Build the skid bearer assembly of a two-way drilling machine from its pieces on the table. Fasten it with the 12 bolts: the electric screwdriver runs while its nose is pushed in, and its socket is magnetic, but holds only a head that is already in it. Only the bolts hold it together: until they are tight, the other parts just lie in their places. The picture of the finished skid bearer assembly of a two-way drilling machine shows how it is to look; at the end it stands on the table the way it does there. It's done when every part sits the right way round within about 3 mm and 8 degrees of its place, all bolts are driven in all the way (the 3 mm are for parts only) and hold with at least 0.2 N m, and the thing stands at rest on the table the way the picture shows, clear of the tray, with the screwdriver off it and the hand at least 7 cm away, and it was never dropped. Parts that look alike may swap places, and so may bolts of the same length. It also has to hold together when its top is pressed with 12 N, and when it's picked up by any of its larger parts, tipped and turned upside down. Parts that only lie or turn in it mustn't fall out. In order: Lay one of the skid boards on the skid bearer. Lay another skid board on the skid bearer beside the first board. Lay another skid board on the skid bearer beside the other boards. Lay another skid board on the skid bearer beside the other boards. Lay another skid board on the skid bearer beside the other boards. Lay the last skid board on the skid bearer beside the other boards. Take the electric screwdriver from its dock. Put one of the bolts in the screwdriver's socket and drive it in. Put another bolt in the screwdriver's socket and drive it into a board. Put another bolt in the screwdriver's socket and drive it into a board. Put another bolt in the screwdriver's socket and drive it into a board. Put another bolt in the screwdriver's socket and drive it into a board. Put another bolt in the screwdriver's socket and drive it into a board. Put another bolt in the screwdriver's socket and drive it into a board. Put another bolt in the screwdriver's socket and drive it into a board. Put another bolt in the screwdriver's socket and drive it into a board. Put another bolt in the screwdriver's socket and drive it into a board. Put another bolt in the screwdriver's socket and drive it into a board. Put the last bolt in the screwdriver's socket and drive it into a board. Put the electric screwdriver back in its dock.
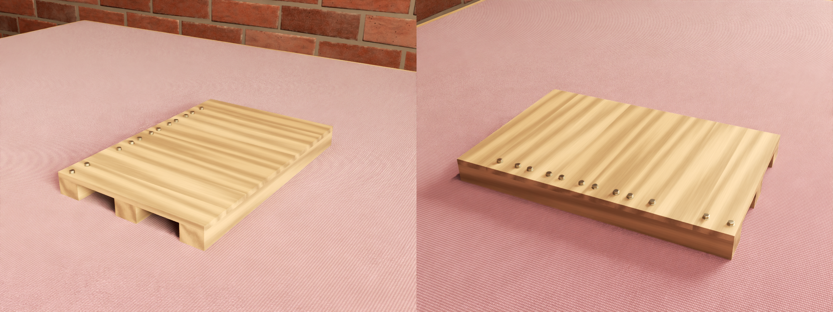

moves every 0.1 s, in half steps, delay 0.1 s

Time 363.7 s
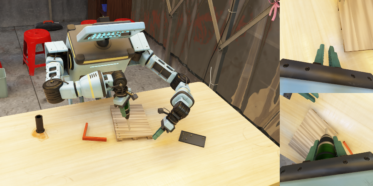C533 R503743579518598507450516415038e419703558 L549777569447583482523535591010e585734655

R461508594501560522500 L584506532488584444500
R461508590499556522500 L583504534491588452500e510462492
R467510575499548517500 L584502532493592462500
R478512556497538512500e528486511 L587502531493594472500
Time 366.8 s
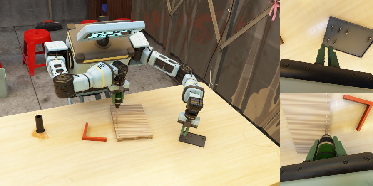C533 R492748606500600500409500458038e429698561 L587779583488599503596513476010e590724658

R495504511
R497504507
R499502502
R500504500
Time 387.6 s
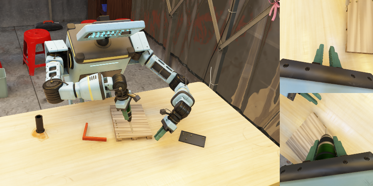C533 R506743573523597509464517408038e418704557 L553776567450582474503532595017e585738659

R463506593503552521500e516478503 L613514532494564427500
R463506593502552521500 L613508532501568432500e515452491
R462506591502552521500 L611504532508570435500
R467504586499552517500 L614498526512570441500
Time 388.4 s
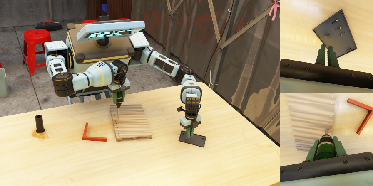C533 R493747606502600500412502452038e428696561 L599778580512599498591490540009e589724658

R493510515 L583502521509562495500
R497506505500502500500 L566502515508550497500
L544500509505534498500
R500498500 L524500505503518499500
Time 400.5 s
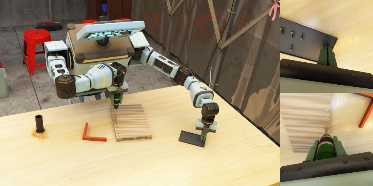C533 R490753611500600500410500457038e431700561 L617789585500600500598500482002e588725655

hold
hold
hold
hold
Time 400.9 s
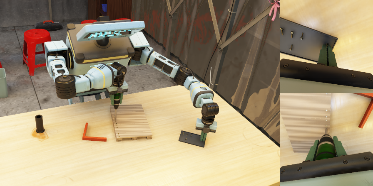C533 R490753611500600500410500457038e431700561 L617789585500600500598500482002e588725655

hold
R500506500 L500500500
R500508500 L500492500
L493482497500494500500
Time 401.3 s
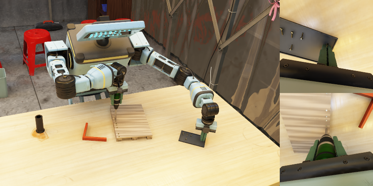C533 R490754611500600500410500457038e431700561 L617789585500600500598500482002e588725655

L481472493498486499500
R500506500 L463472489500472500500e507486508
L443476485500458500500
L422484479499444502500
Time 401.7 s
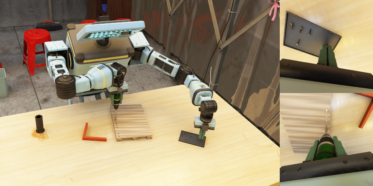C533 R490754611500600500410500457038e431700561 L613784584500600500600500494002e589723657

L404492475499434506500
L395498474499430513500
L394500471497430521500
L395500469496428531500e491518491
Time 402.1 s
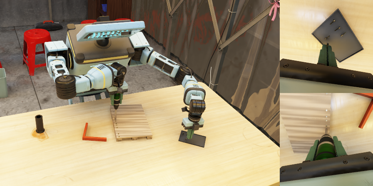C533 R490754611500600500410500457038e431700561 L593781578496600498592504539002e588725656

L393498468496428542500
L393494468497430549500
L395490469502432554500
L395488469506434558500
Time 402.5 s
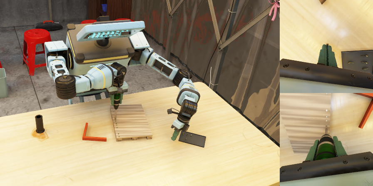C533 R490754611500600500410500457038e431700561 L567780571467594486548529583002e586732656

L393486470512438560500e487536505
L393488470518442561500
L393486470522444563500
L402490474522450561500
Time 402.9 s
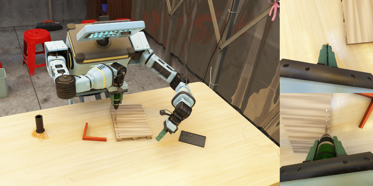C533 R490754611500600500410500457038e431700561 L544777565438574474492527596002e582741656

L419490476521460554500
L439492480517472543500
L459494488513482528500
R500508500 L477498494508490517500
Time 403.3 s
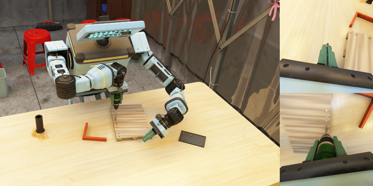C533 R490754611500600500410500457038e431700561 L528775560424555465462506592002e578748656

hold
hold
L500500500
hold
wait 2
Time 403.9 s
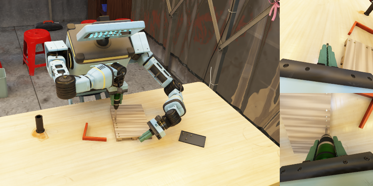C533 R490754611500600500410500457038e431700561 L525775560422550463458500591002e577750656

R500504500
R501502498
R499500497501500498500
R493498497504500491500
R484498492506500483500
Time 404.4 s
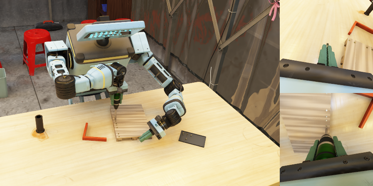C533 R490753611501600500410501457038e430700561 L525775560422550463458500591002e577750656

R476500489511500476500
R471502487513500471500e404526478
R469504486514500469500 Le504494500
R470504488513500473500
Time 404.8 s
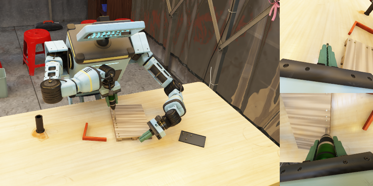C533 R483754608523597510413526459038e409706556 L525775559422550463458500591002e577749656

R477500492509500480500
R485496493506500487500
R493490497
R498490499
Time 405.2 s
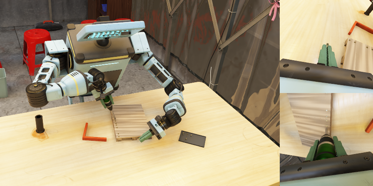C533 R480754606534593515416537460038e398710556 L525775559422550463458500591002e577749656

hold
hold
R500498500501500498500
hold
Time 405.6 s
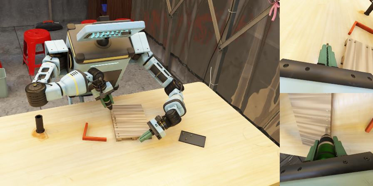C533 R480753606534593515416537460038e397710556 L525775559422550463458500591002e577749656

hold
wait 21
R500496500
R501490498
R507482490
